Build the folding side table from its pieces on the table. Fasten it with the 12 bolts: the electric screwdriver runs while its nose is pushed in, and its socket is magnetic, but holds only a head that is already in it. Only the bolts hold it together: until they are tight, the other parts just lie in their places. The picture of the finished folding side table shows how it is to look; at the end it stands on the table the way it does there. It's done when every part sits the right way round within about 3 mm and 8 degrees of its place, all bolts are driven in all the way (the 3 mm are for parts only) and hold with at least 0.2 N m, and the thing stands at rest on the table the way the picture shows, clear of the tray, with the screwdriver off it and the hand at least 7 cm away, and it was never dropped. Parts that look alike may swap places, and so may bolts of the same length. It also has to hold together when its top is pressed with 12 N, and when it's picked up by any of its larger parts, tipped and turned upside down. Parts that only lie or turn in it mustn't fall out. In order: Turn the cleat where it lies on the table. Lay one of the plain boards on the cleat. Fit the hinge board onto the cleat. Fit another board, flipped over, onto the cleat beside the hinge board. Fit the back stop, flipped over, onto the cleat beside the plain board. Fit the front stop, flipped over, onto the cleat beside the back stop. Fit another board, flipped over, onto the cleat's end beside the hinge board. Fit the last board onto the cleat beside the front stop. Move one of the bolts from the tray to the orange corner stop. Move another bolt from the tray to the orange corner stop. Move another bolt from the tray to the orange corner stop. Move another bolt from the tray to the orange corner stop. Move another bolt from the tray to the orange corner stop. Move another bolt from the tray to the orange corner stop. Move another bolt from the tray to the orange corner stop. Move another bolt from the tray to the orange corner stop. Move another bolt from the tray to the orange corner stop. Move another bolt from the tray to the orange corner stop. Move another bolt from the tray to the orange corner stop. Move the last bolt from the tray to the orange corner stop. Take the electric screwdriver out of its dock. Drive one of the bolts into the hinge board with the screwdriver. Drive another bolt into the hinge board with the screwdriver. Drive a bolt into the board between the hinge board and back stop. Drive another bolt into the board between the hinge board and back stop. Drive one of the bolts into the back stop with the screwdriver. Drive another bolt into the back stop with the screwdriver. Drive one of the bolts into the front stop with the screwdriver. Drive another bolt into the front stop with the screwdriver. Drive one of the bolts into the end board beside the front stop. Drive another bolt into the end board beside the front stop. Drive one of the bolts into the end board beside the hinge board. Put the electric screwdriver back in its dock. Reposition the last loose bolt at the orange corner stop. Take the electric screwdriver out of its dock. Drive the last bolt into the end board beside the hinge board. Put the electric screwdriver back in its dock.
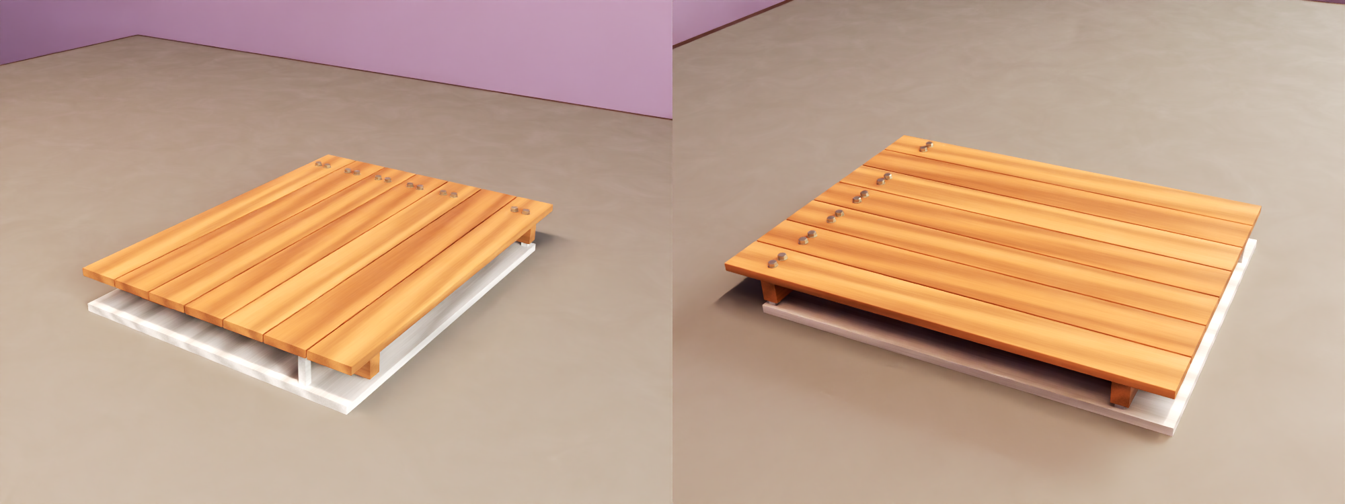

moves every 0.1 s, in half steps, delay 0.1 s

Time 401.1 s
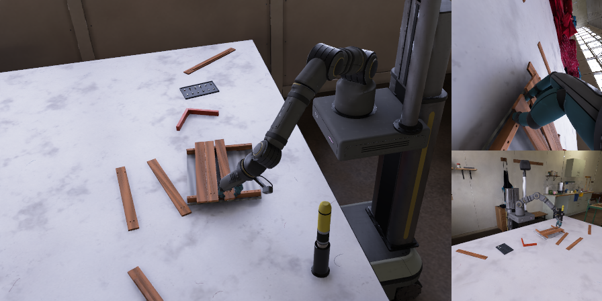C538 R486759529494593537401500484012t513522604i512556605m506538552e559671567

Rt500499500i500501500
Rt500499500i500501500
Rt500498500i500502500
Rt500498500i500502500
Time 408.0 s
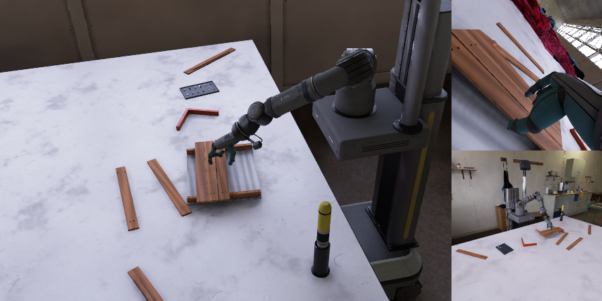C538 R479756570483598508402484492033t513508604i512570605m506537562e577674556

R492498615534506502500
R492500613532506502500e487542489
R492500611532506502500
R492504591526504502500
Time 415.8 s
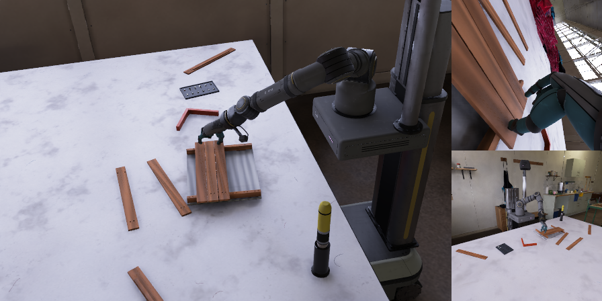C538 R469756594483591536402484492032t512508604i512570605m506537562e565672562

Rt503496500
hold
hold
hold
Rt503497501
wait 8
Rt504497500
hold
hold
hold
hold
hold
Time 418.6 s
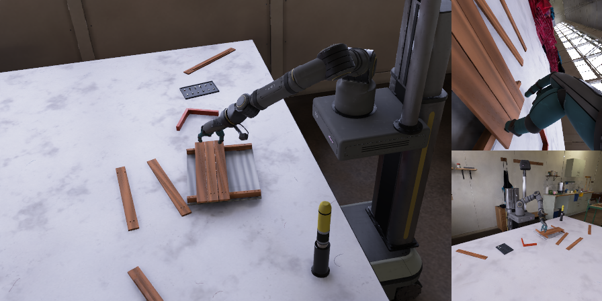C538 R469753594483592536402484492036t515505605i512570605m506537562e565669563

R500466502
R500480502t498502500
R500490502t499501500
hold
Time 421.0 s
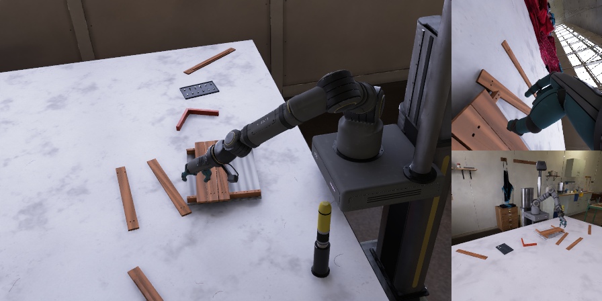C538 R460747532482591536402484492033t513508605i512570605m506537562e557662509

B519561500
B518555500
B515547500
B513538500
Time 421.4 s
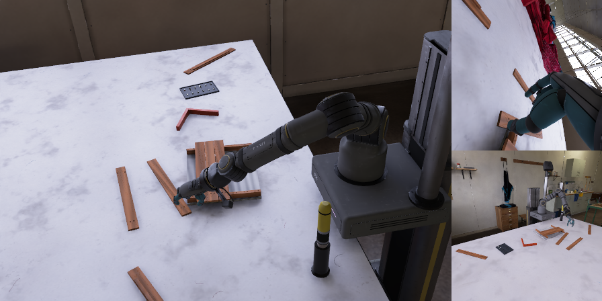C538 R457747505482591536402484492033t513508605i512570605m506537562e553662479

B509529500
B506519500
B503509500
hold
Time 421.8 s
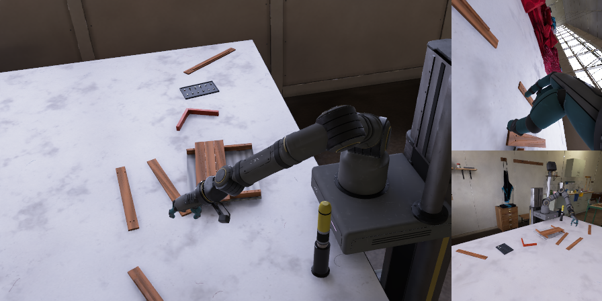C538 R455747496482591536402484492033t513508605i512570605m506537562e552662471

hold
hold
R500500500500498500500
hold
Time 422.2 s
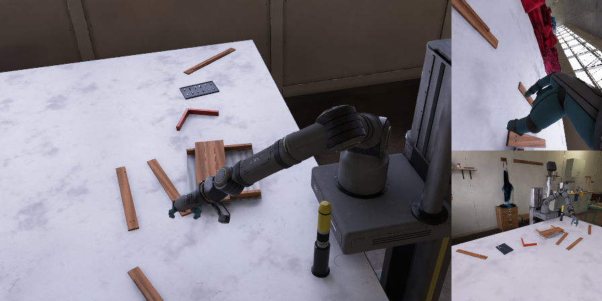C538 R455747496482592536402484492033t513508605i512570605m506537562e551662470

hold
hold
hold
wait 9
R496504498504500496500
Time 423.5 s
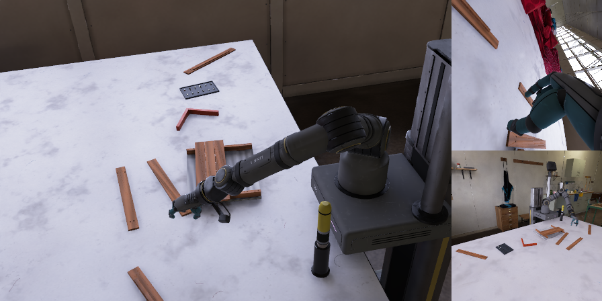C538 R455747496482591536402484492033t513508605i512570605m506537562e552662469

R487498491505500492500
R474490478509500483500
R460474467508500477500
R453464461506498470500
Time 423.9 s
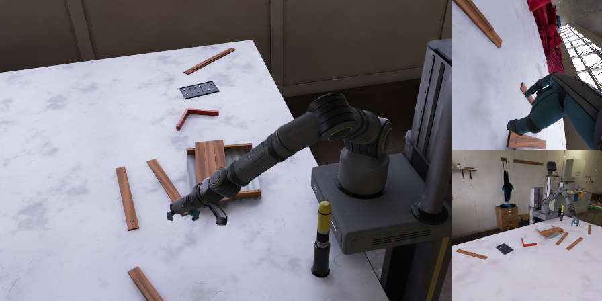C538 R454748494487591539401490492033t513508605i512570605m506537562e547658476

R453460463500496464500
R460466465489492459500
R464472470481488459500
R466476474473484462500
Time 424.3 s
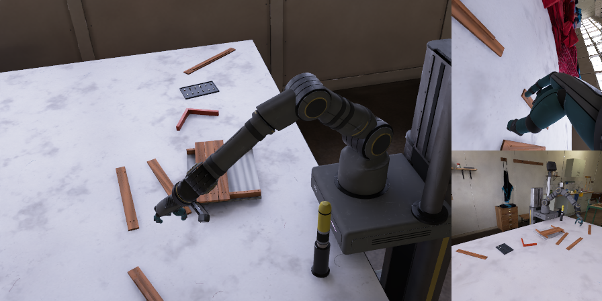C538 R447742488506592538401511489033t513508605i512570605m506537562e534656497

R470480476468480468500
R473482480464478474500
R475484482463476481500
R477484484461474487500
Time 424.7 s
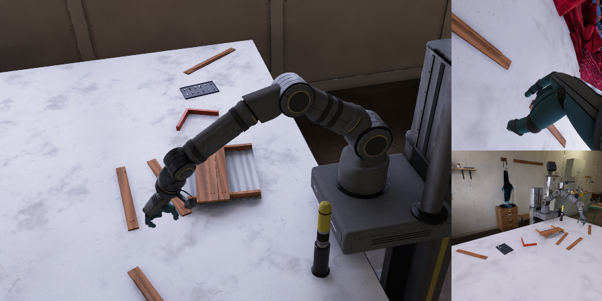C538 R443740484517595525405522478033t513508605i512570605m506537562e529659504

R477484486459472493500
R479486487458470499500
R479486489458470505500
R481488489461472509500
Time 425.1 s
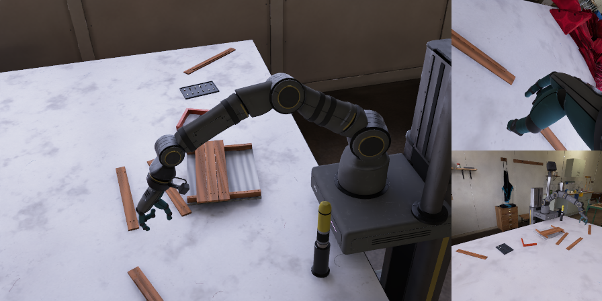C538 R440738481518598508411520459033t513508605i512570605m506537562e525664514

R483488489463474513500
R487490493467478512500
R490492497475484512500
R494494498482490507500
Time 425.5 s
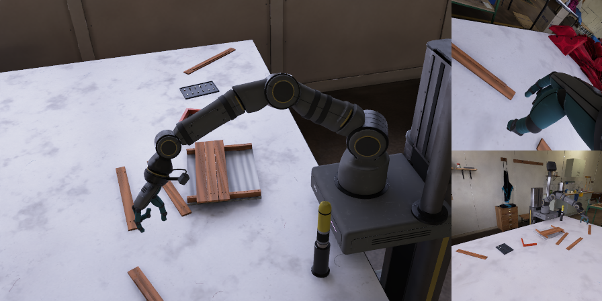C538 R437736479513599491417506445033t513508605i512570605m506537562e523667523

R496496500490494505500
R498498500
hold
hold
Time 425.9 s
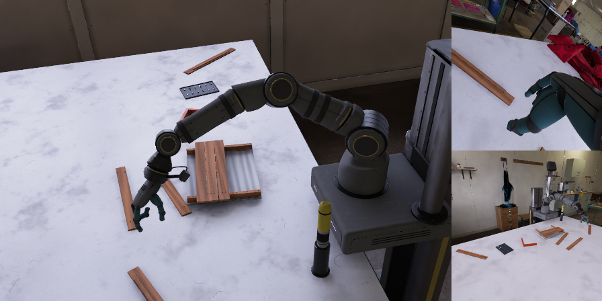C538 R436735479510598486419500442033t513508605i512570605m506537562e523669527

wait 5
Rt500499500i501502500
Rt500494500i500508500
Rt500487500i500514500
Rt500484499i500514499
Rt500488498i501510498
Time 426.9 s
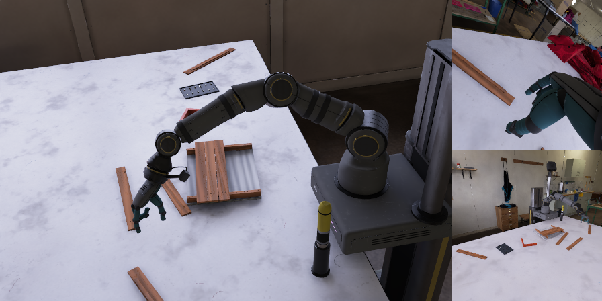C538 R436735479510598486419500442043t513502605i512579606m506537562e523669527

hold
Ri500502499
hold
hold
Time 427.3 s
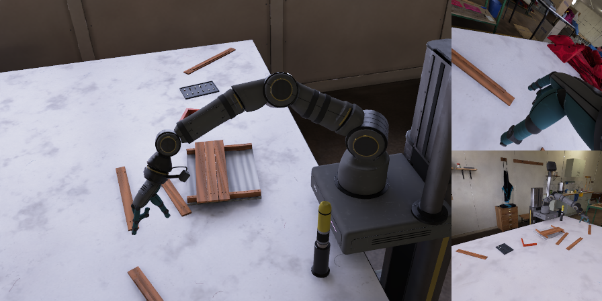C538 R436735479510598486419500442060t513490603i513589604m506537562e523669527

hold
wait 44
R500500498t500507501i500493501
R501506490500500498500t500511498i500486494
R502514478498500496500t500515492i500484488
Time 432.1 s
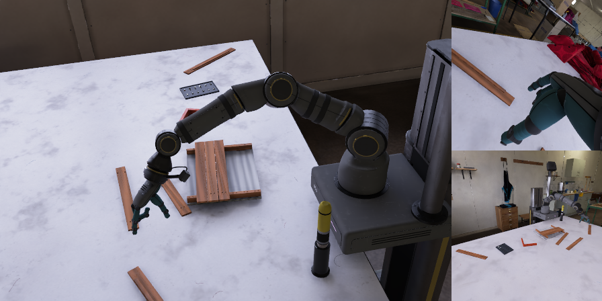C538 R436735479510598486419500442054t513494604i513584604m506537562e523669527

R507528455496502494500t500514487i500489487
R507540433493502492500t500508494i500501500
R510548417491502491500t500504499i500497500m500500499
R512556407491502491500t500504500i501494498m500500497
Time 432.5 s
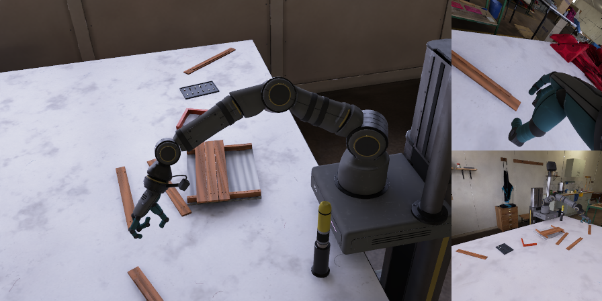C538 R437741470514597483418502442032t513509595i513572596m506537562e520672522

R514558405493502492500i501492496
R513562403i500497498m500500497
R513562403496500498500t500498497i499503499m500500503
R513562403t499498497
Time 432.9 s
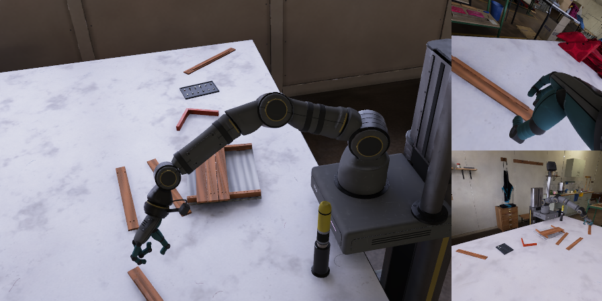C538 R439749457517596480418503443026t513512594i513565592m506537559e518677516

R516562405498498502500
R518562407498498504500t500499499
R517564421
R514560439498498506500
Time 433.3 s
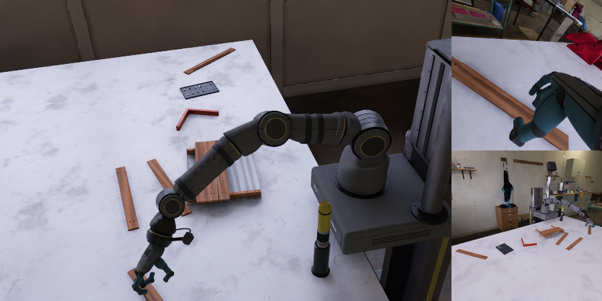C538 R441758442517596479418502442030t513510591i513568591m506537562e516685507

R509554461
R507542480
R503530490
R502518498
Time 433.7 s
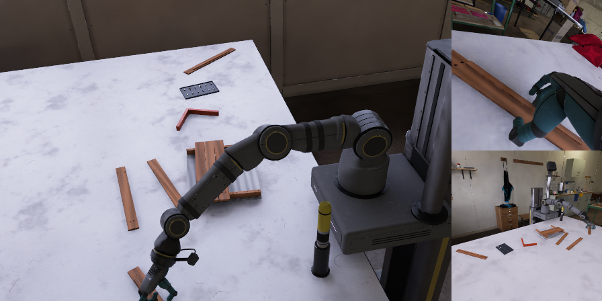C538 R443767435515597479419500441030t513510591i513568591m506537562e516692501

R500510500
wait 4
Rt499501500
hold
hold
hold
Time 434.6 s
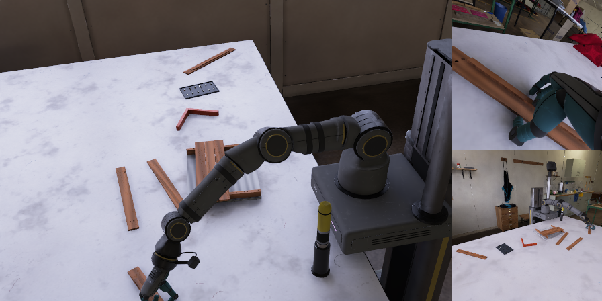C538 R443768435515597479419500442029t513510591i513568591m506537562e516693501

Rt498500500
hold
R500500500
hold
Rt500506500i500496500
Rt501511500i501490500
Rt502513500i502488500
Rt501508500i501489500
R500500502t500497499i500501499
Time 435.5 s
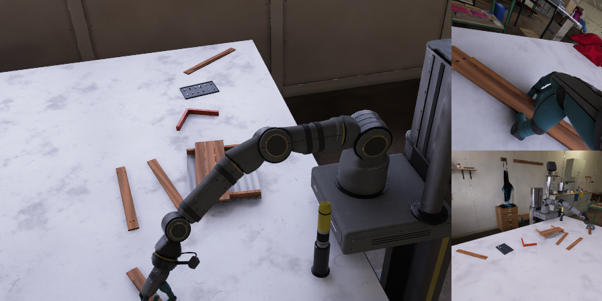C538 R443768435515597479419500442017t513518591i514560592m506537562e516693501

Rt500501498i501497497m500500498
Rt500507497i501493495m500500497
R500500502
Rt501511497i502489497m500500497
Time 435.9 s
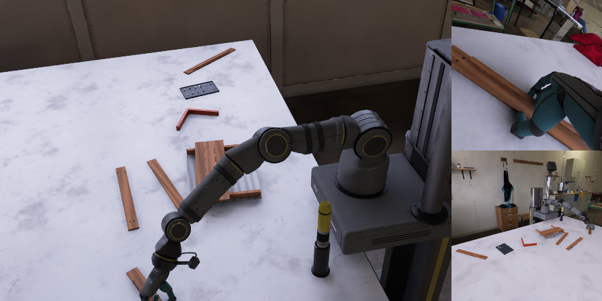C538 R443769435515597479419500441017t514518590i514559590m506537561e516693501

R500502502
Rt501512497m500500497
R500504500
R500502500m500500497
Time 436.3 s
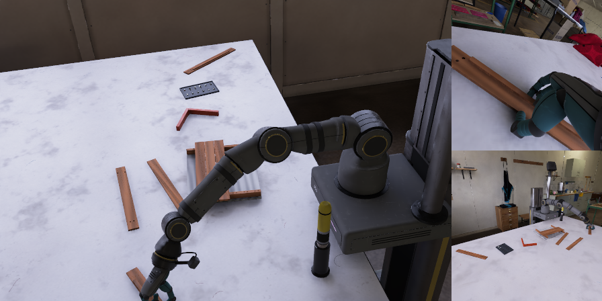C538 R443768435515597479419500442016t514519591i515559591m506537557e516693501

hold
Ri501489496m500500498
Rm500501498
Rt501512496
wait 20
R500500502
R500496502
R500482500
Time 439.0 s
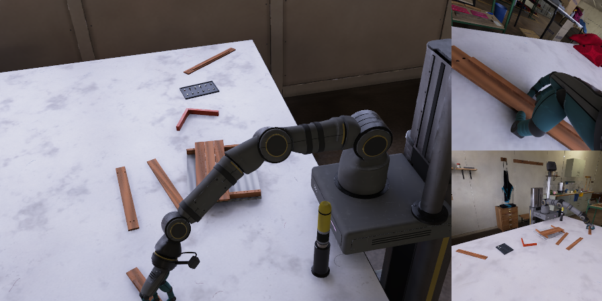C538 R443768435515597479419500441017t514519591i514559591m506538553e516693501

R500464500
R498440500
R500424500
R498424502
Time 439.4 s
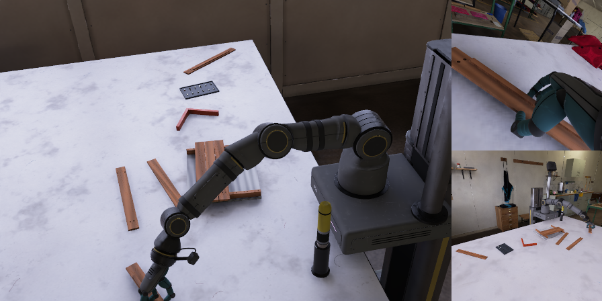C538 R443763435515597479419500442017t514519591i514559591m506538553e516690501

R500434502
R498456502
R500476502500500498500
hold
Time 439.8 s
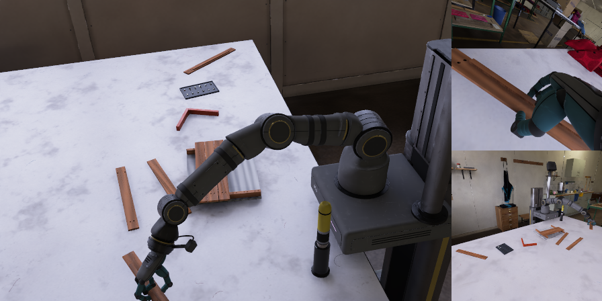C538 R443753435515597479419500442017t514519591i514559591m506538553e518683502

hold
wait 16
Rt500512495
hold
hold
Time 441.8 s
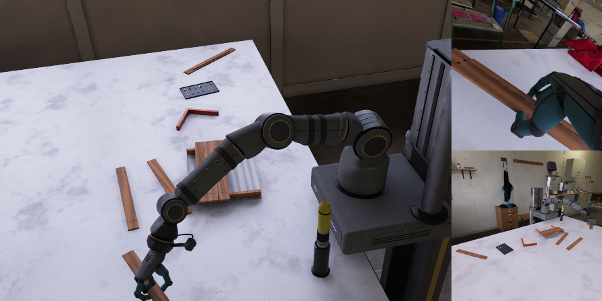C538 R443753435515597479419500442017t514519591i514559592m506538553e518683502

Ri502488495
Rt501511496
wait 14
R500492502
R500484502
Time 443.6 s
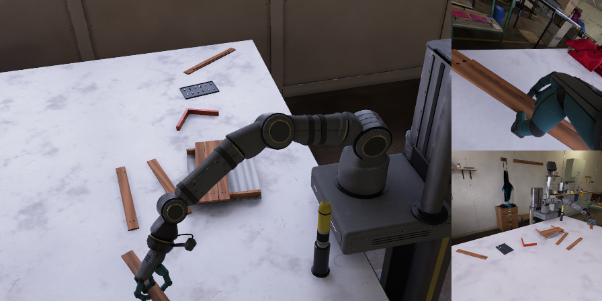C538 R443753435515597479419500442017t514519591i514559592m506538553e518683502

R500472502
R502462500
R502460500
R502466500
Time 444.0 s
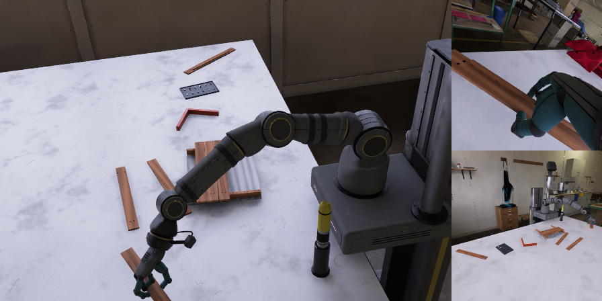C538 R443750435515597479419500442017t514519591i514559592m506538553e518681502

R500476502
R500486502
hold
hold
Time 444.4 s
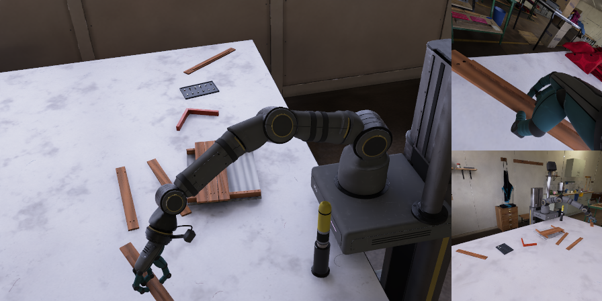C538 R443746435515597479419500442017t514519591i514559592m506538553e519679502

hold
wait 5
B500494500
B500485500
B500473500
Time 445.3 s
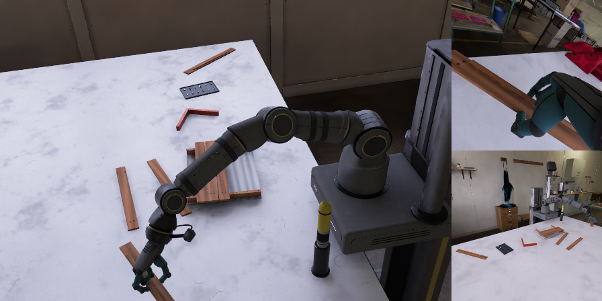C538 R443746437515597479419500442017t514519591i514559592m506538553e518679505

B500462500
B501452500
B501443500
B501436501
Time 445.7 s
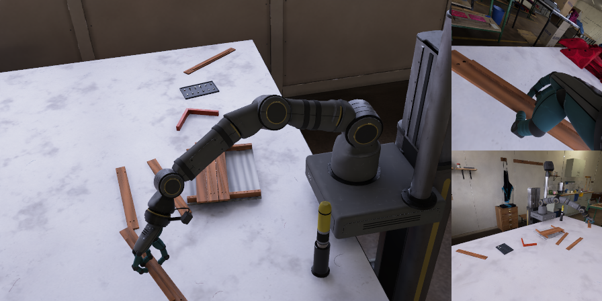C538 R440746452515597479419500442017t514519591i514559592m506538553e516679517

B500431501
B500428500
B500427500
B501428500
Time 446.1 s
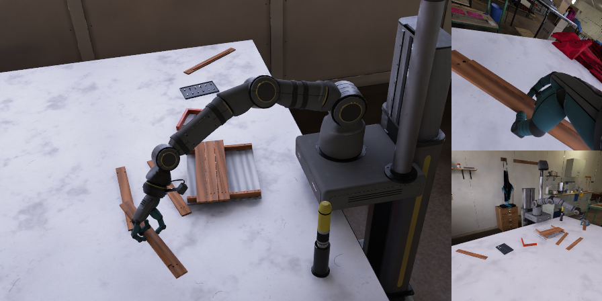C538 R435746479515597479419500442017t514519591i514559592m506538553e512679543

B501431501
B501436500
B500443500
B500451500
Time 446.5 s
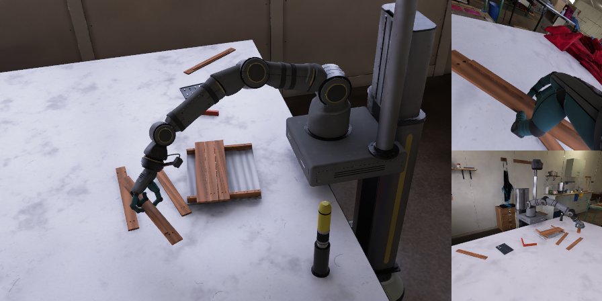C538 R429746509515596479419500441017t514519591i514559592m506538553e505679576

B500460501
B500471500
B500483500
hold
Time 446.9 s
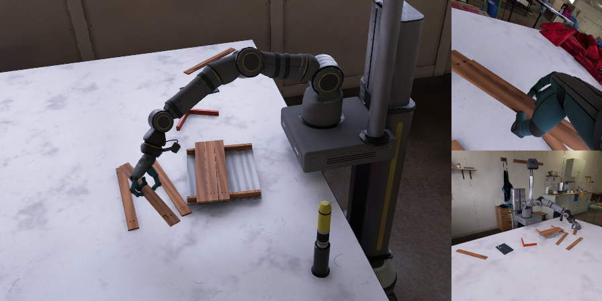C538 R427746521515596479419500441017t514519591i514559592m506538553e503679588

hold
hold
hold
hold
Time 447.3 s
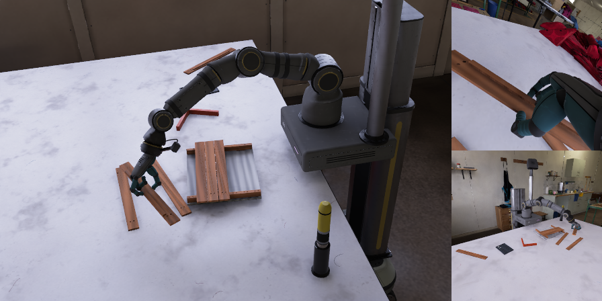C538 R427746521515597479419500441017t514519591i514559592m506538553e503679588

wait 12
R500498502
R502492506504494502500
R507484512510486503500
R515472519518472505500
R522462527526460506500
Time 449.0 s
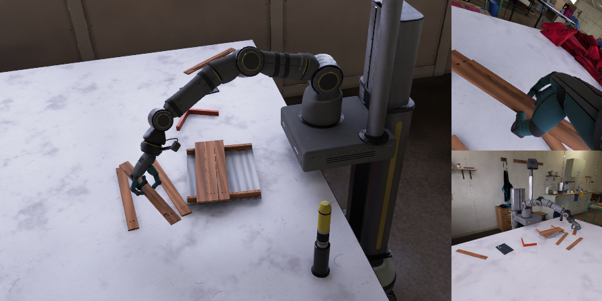C538 R428745522515597482421501438017t514519591i514559592m506538553e504678588

R528460532532450506500
R533464538537444508500
R533470542536440506500
R533474544536438506500
